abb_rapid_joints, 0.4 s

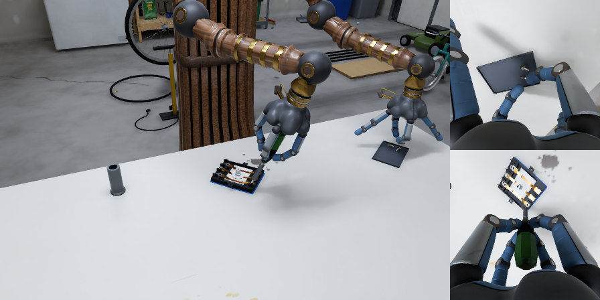R joints 9 32 -45 65 16 -106 -6, 652 -121 164, -21 -24 -95, 78 55 -31, 26, tips 0 -22 177, 25 0 178, 1 23 178, -21 0 179. L joints 26 15 -4 68 1 -83 -50, 600 453 46, 0 0 -100, -88 48 0, 14, tips 0 17 163, 146 0 158, 0 -17 163, -146 0 157. Torso joints 627. Base. Camera 1401 -571 745, -77 32 -56, 38 93 1
T_ROB_R: MoveAbsJ [8.8,32.1,-45.0,64.8,15.9,-106.3,-5.8], vmax, fine, tool0;
T_ROB_R: g_MoveTo 26.2;
T_ROB_R: Set_thumb [0.0,-22.4,177.4];
T_ROB_R: Set_index [24.5,-0.4,177.9];
T_ROB_R: Set_middle [0.6,23.3,178.4];
T_ROB_R: Set_ring [-21.4,0.5,178.6];
T_ROB_L: MoveAbsJ [25.6,14.8,-4.4,68.3,1.2,-83.0,-50.0], vmax, fine, tool0;
T_ROB_L: g_MoveTo 14.2;
T_ROB_L: Set_thumb [0.0,16.7,162.7];
T_ROB_L: Set_index [145.8,0.0,157.8];
T_ROB_L: Set_middle [0.1,-17.1,162.6];
T_ROB_L: Set_ring [-145.9,0.0,157.3];
Set_torso [627.5];
Set_base [0.0,0.0,0.0];

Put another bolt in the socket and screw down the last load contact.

T_ROB_R: MoveAbsJ [8.7,31.3,-45.2,65.0,15.6,-105.8,-5.5], vmax, fine, tool0;
T_ROB_R: g_MoveTo 11.0;
T_ROB_R: Set_thumb [0.0,4.6,160.4];
T_ROB_R: Set_index [-11.6,-0.4,154.7];
T_ROB_R: Set_middle [-0.2,-14.7,151.4];
T_ROB_R: Set_ring [14.7,-0.5,153.5];
T_ROB_L: g_MoveTo 14.5;
T_ROB_L: Set_thumb [0.0,16.8,162.7];
T_ROB_L: Set_index [146.0,0.0,157.8];
T_ROB_L: Set_middle [0.1,-17.4,162.8];
T_ROB_L: Set_ring [-145.6,0.0,157.1];
Set_base [0.1,0.0,0.0];
